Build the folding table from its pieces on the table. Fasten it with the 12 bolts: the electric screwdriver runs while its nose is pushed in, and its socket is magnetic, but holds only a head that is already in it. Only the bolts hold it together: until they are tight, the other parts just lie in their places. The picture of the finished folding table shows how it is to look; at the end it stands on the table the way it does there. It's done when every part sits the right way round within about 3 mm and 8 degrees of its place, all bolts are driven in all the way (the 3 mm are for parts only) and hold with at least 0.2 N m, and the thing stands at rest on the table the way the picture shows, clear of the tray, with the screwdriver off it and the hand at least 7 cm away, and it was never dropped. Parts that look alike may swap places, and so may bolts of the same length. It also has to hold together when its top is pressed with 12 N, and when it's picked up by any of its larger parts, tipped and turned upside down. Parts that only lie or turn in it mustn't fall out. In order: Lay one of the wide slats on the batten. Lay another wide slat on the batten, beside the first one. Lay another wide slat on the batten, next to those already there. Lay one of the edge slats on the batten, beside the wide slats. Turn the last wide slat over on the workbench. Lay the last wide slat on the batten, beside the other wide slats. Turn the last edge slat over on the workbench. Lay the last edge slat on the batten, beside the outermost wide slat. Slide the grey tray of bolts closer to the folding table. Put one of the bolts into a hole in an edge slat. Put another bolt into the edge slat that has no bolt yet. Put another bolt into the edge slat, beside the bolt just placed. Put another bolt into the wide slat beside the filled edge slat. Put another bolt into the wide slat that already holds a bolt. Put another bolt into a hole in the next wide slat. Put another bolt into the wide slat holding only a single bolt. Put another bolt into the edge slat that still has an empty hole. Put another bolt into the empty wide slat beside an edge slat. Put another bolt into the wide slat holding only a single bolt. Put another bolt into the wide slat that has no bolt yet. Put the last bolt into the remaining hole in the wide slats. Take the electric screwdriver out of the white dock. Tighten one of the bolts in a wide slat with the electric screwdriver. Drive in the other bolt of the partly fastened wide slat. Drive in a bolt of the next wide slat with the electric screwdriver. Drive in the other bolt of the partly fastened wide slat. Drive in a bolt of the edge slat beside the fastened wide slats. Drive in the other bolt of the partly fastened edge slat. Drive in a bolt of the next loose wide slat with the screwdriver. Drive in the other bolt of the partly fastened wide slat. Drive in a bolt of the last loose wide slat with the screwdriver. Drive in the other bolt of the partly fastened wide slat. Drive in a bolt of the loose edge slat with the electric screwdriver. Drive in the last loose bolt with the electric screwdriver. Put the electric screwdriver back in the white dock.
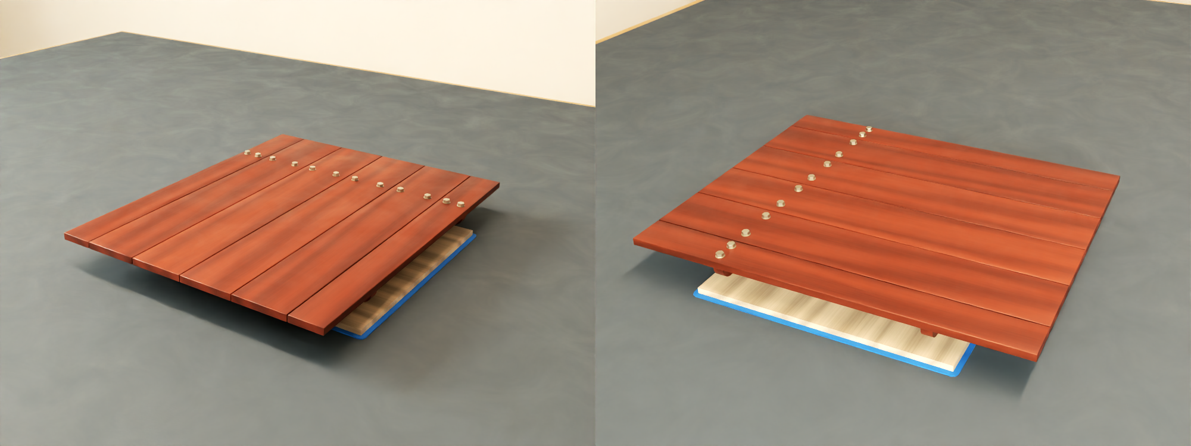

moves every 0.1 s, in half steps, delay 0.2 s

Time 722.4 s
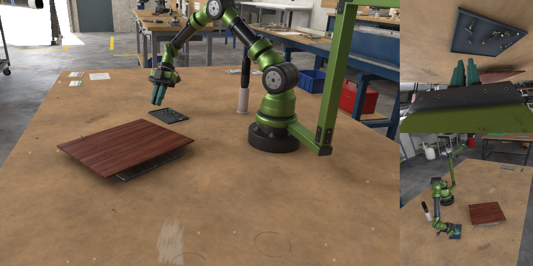C523 R454607558477581447592500460011e513519545

R510522502496484501500
R504510502
hold
hold
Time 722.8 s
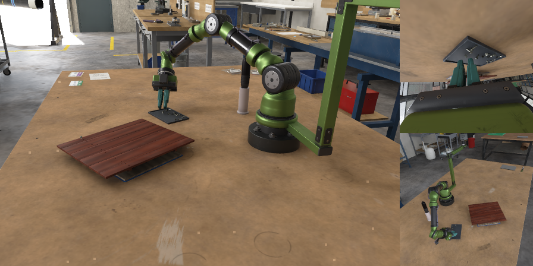C523 R461612563495574433600500492011e512531554

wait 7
R500500497
R501504494
R501508494
R500510497
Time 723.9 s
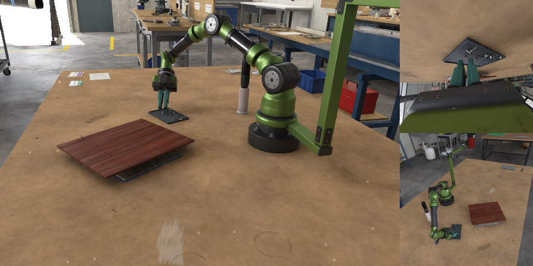C523 R461612563495574433600500493011e512531554

R500510500
R501510502
hold
R501502502
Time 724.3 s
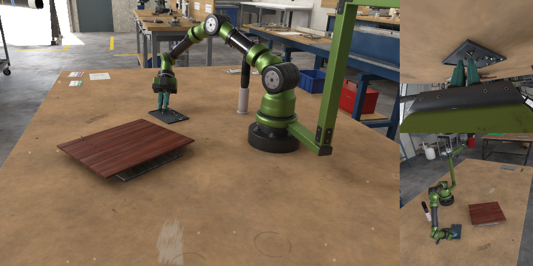C523 R461614562495574433600500493011e512532554

R501502502500500500489
hold
hold
hold
hold
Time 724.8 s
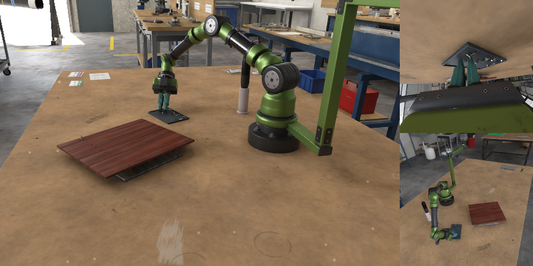C523 R461615562495574433600500493006e512532554

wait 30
R499494493503498500500
R498474481504492499500
R494462461510484500500
R493466431517472502500
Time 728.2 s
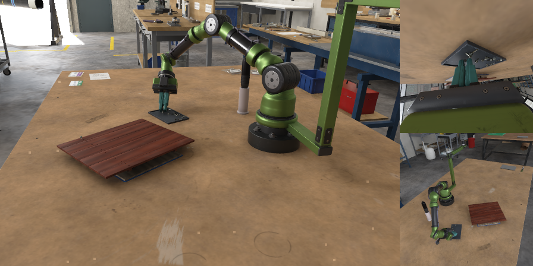C523 R461614561496575434600500494006e512531554

R492474408523462502500
R491478401525460502500
R492482398525460505500e499446433
R493486397525460508500e506452441
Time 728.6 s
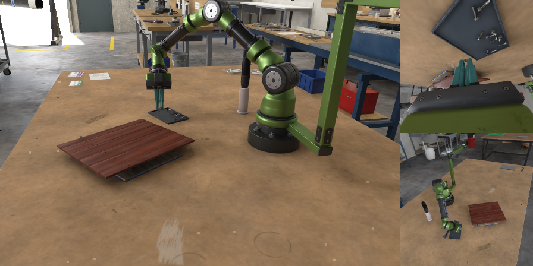C523 R459607545509583445599501517006e510520543

R495490396525458508500
R499490395525458511500
R499490395523458515500
R494492399521456516500
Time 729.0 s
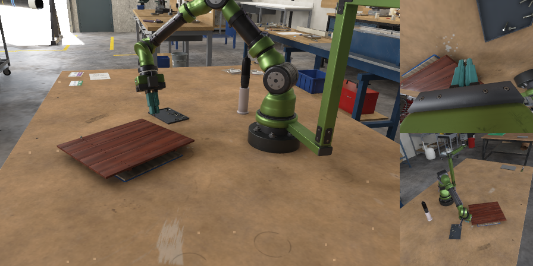C523 R458604523517593467589500546006e511509528

R493494397522456518500
R495496396521456519500
R497494396518456522500
R497494396515456524500
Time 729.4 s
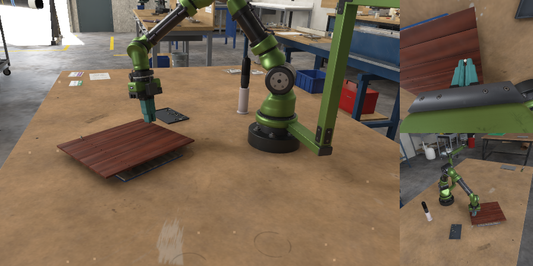C523 R457603500512599488569500573006e513502514

R495496396513456525500
R492498393512458524500
R491500391509458524500
R488502391508458525500
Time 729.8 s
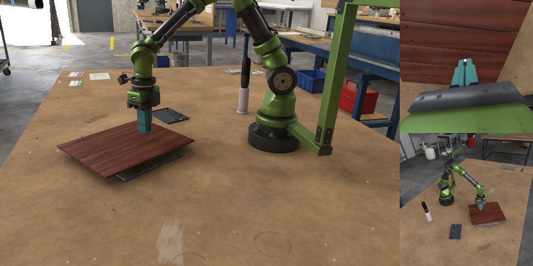C523 R456602478496600502541500591006e517498501

R489504392506458526500
R490504397503460526500
R493508413501466523500
R499516442499478514500
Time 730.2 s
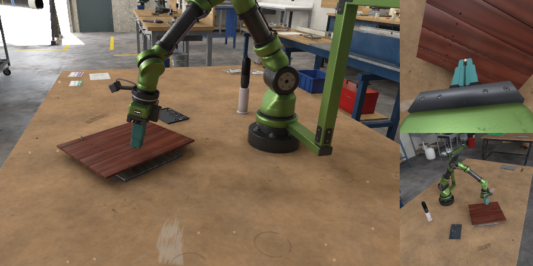C523 R454602454476597503510499599006e517499491

R501518470499488508500
R501512489
hold
hold
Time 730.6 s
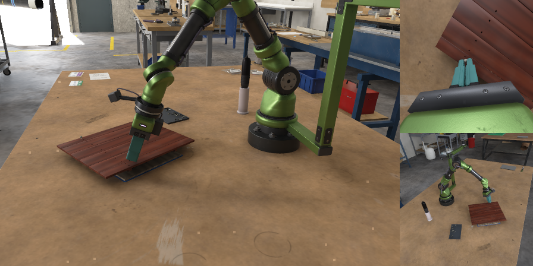C523 R454605443467594499495500600006e516500484

hold
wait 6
R496500501
R488504502
R487506500
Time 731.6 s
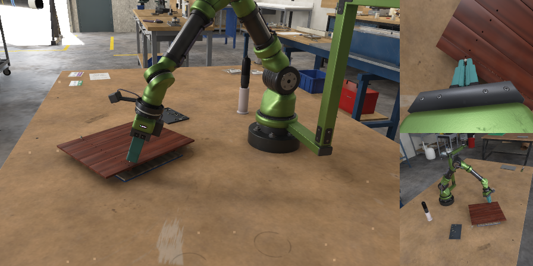C523 R454606443467594499496500600006e516501483

R492508499
R494506499
R497506500
R500506500
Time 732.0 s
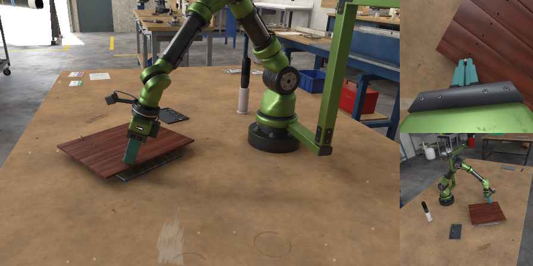C523 R451607443467594499496500600006e515502483

hold
hold
hold
hold
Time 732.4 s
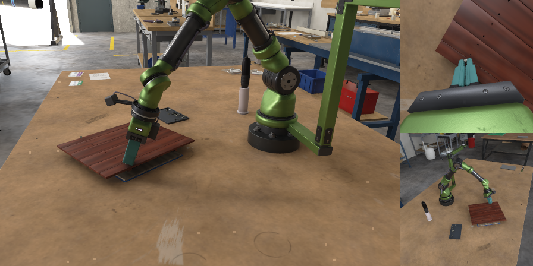C523 R451607443466594499496500600006e514502483

hold
R501502502
R498502501
R496504501
R493504501
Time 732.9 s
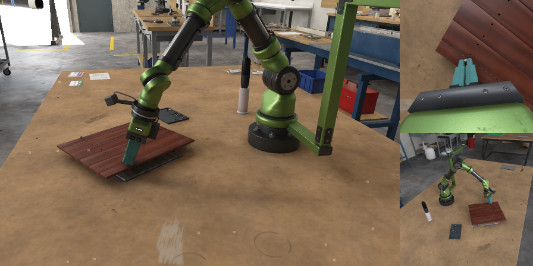C523 R451607443466594499496500600006e514502483

hold
hold
R496504501
R498504501
R500506500
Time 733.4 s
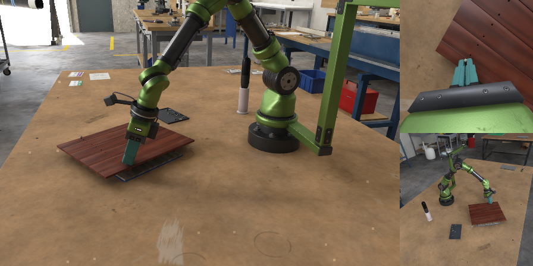C523 R451608443467594499496500600006e514503483

R503506500
R506506501
hold
hold
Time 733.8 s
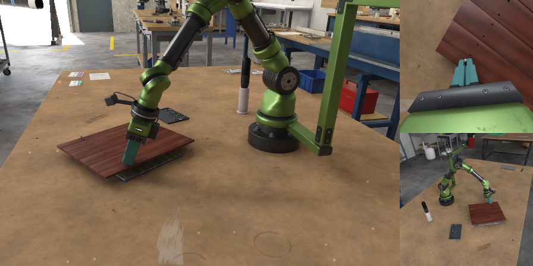C523 R451608443466594499496500600006e514502483

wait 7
R506504501
R506506501
hold
hold
hold
hold
hold
hold
R504504502
R504498502
R506492501
R507488502
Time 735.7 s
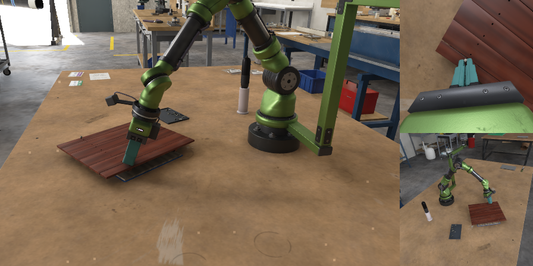C523 R451608443466594498495500600006e515502483

R510490502
R513496503
R514502504
hold
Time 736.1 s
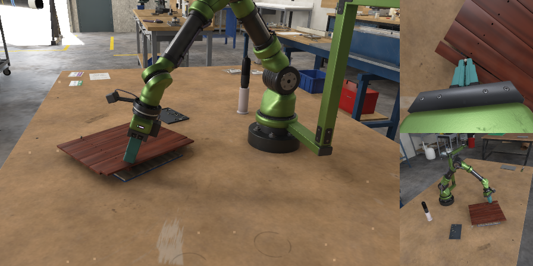C523 R452606442466594498495500600006e516501483

hold
hold
hold
hold
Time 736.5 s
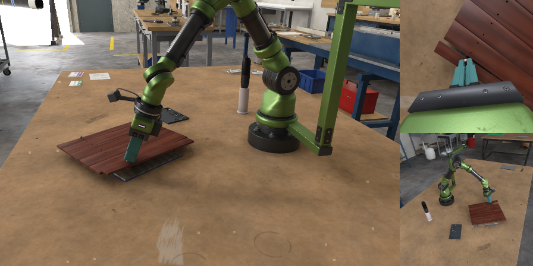C523 R452605443465594498495500600006e516501483

hold
hold
hold
hold
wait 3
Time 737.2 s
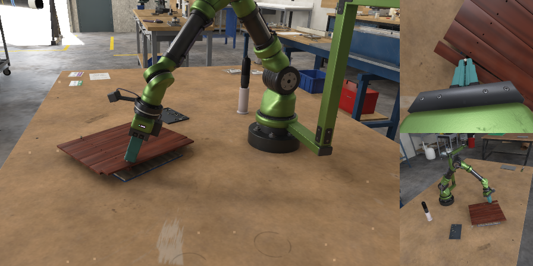C523 R452605443465594498495500600005e516501483

hold
hold
hold
hold
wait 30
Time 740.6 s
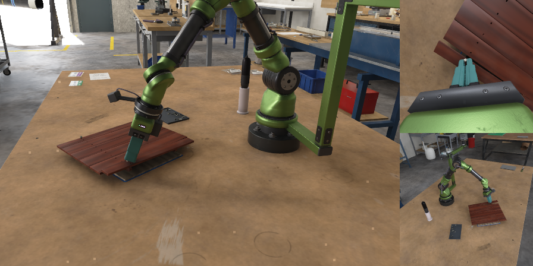C523 R453605443465594498495500600005e516501483

hold
hold
hold
hold
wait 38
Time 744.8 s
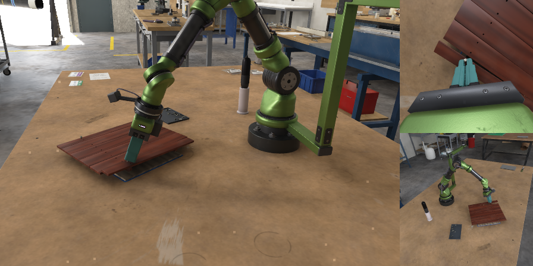C523 R453605443465594498495500600005e516501483

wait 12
R505504503
R503506503
R501506502
R498506501
R496506501
R494504499
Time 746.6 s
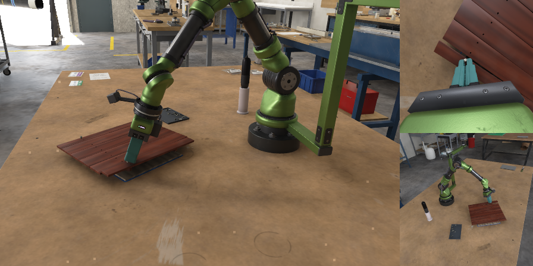C523 R453606443466594498496500600005e516501483

R494502499
R496502501
R497502503
R497504503
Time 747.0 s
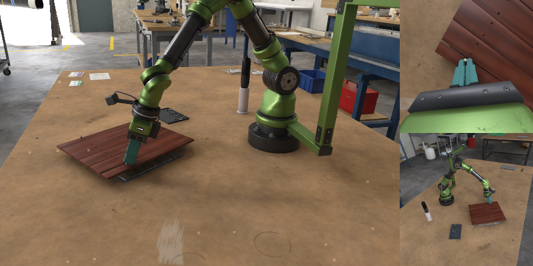C523 R452607443467594499496500600005e515502483

hold
hold
hold
hold
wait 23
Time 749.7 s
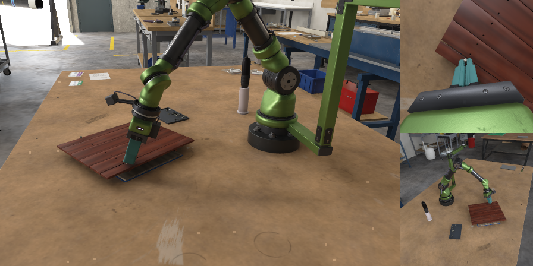C523 R452607443467594499496500600006e515502483

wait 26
R497502503
R494502502
R495502504
R494502505
hold
R495502504
hold
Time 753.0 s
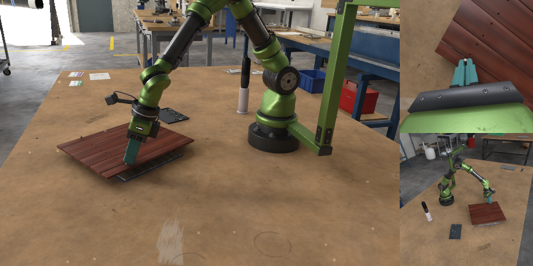C523 R452607443467594498495500600006e514502484

R503502500
R504502499
hold
hold
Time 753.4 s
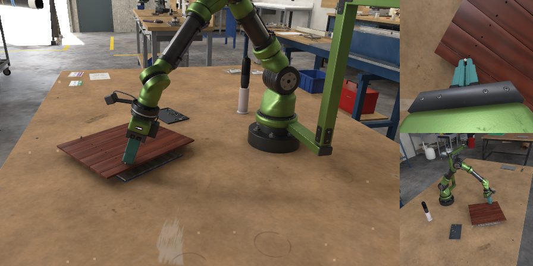C523 R451607444466594499496500600006e514502483

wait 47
R502504499
hold
R502504496
hold
R502504493
R502506493
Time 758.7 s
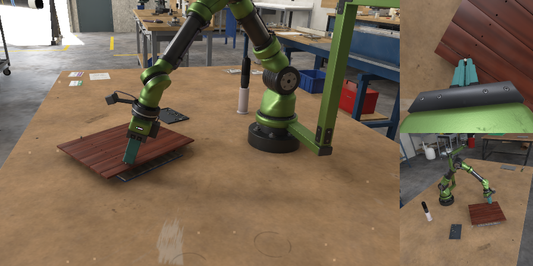C523 R451607444466594499496499600006e515502483

hold
hold
R503506497
hold
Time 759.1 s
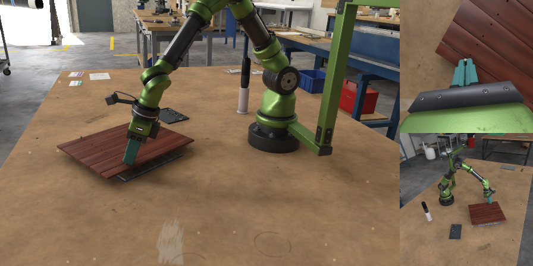C523 R451607443466594499496499600006e515502483

hold
hold
hold
hold
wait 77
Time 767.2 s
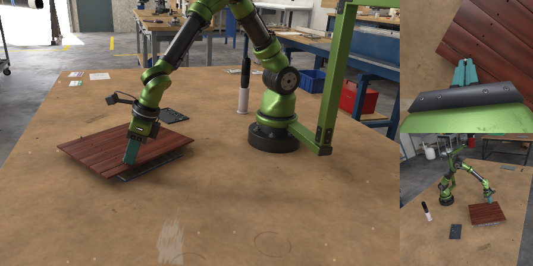C523 R451607443466594499496499600006e515502483

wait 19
R504504499
hold
R504502499
hold
R503504500
hold
hold
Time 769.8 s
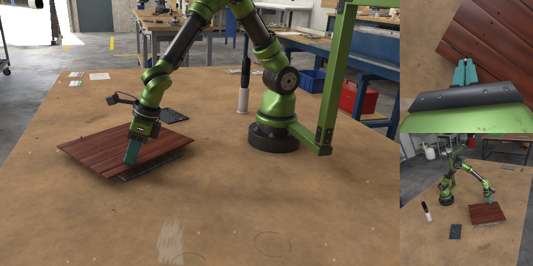C523 R452607443466594499496500600006e515502483

hold
hold
R501500502
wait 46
R500500503
hold
R498500504
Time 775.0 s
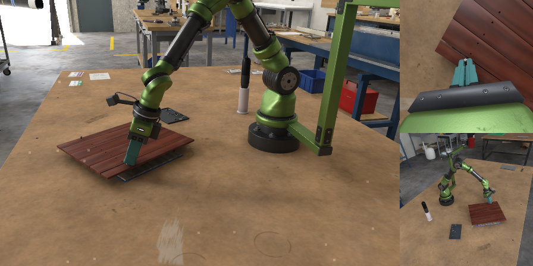C523 R452608443466594499496500600006e515502483

R500502503
hold
R501502502
hold
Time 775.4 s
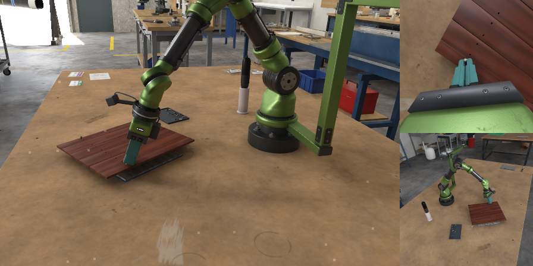C523 R452608443466594499496500600006e514502483

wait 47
R501502502502500499514
R501502502502500499505
hold
hold
hold
hold
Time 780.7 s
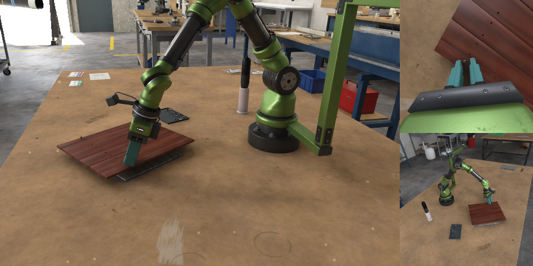C523 R452608443467594499496500600019e514502483

hold
hold
R500500500
R500494500
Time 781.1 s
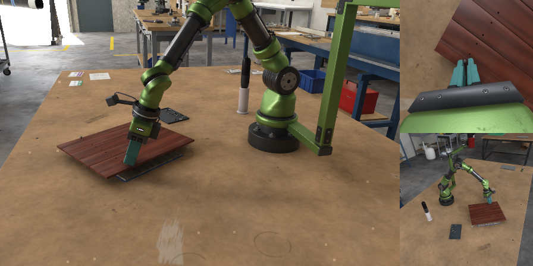C523 R452608443467594499496499600011e514502483

R500488500
R504482499
R508482501
R511486501
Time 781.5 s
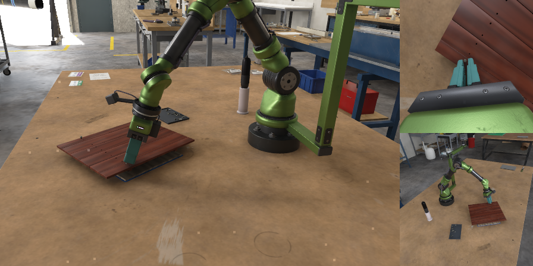C523 R452606443467594499496499600011e515502483

R510490500
hold
hold
hold
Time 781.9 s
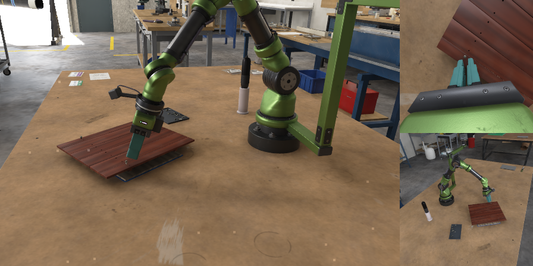C523 R454603444467594499496499600011e517500485

hold
hold
hold
hold
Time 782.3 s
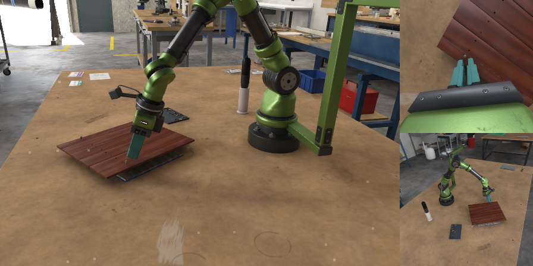C523 R454603443467594499495499600011e518500485

hold
hold
hold
hold
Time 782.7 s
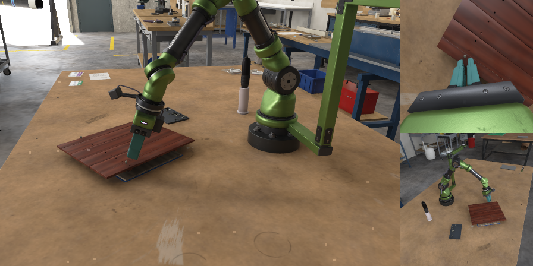C523 R454603443467594499496499600011e518500485

hold
hold
hold
hold
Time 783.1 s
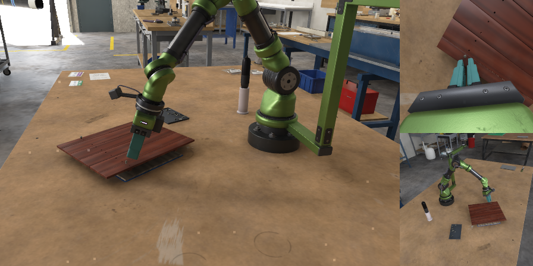C523 R454603443467594499496499600011e518500485

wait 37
R501498502500502500500
R507494512499514498500
R512488527499528493500
R516486541498546488500
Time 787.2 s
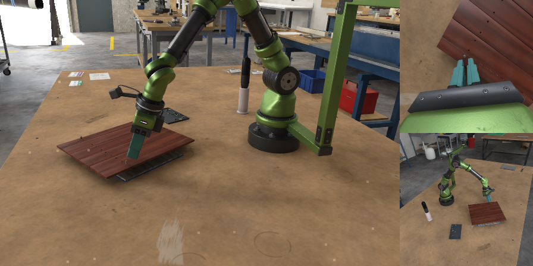C523 R454603444467594500497499600011e518499485

R520488553497562487500
R525488559496570485500
R527486561493570485500
R528486562490570485500
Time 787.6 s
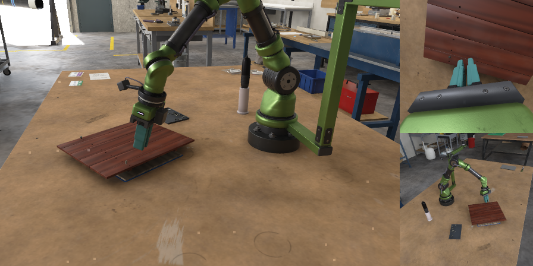C523 R458601452475596507528500596011e520497486

R528488562489572486500
R525488562488572489500
R522488562487570490500
R524490561486570493500
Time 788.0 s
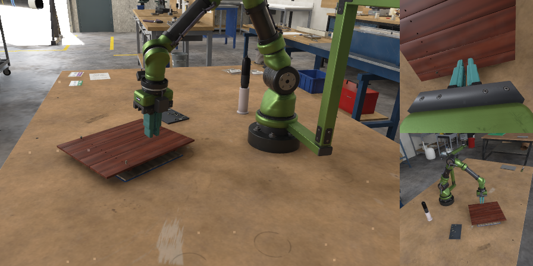C523 R464597467492599509578501562011e524495491

R525490559486570493500
R524490558486566496500
R522490555486560499500
R517492543489548499500
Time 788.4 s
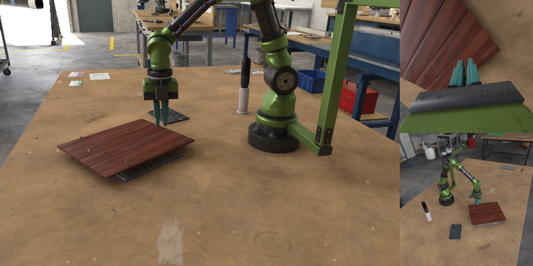C523 R470595480500600500599500514011e529492496

R511496530493532501500
R506500516497516500500
hold
hold
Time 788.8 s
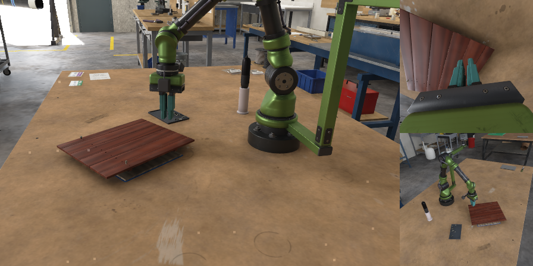C523 R473594488499600493598500483011e535489500

R499500498500500500500
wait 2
R501498507498514501500
R504496515498534501500
R506494523496556501500
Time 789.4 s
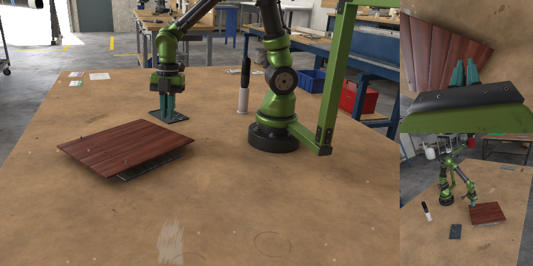C523 R473594488499600493598500482011e535489500

R506492529494572502500
R507490533494580505500
R509490534494582505500
R509488534495582507500
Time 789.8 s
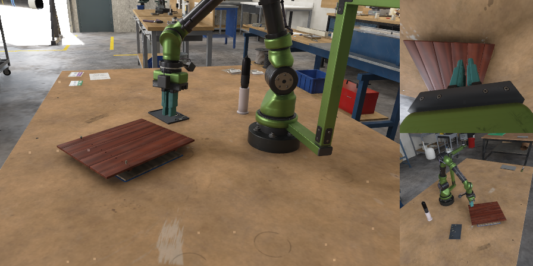C523 R474592493494599491584500446011e539488500

R511488532497582505500
R511490532498582507500
R509492534499582508500
R508494535499582508500
